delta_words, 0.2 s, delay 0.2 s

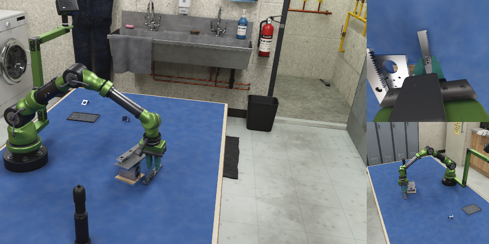R -69 786 1253, 6 98 17, 95 0 -32, 22. Camera 832, 3 42 91, 100 -6 0

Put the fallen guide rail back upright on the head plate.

R left 1 down 17 cw 1
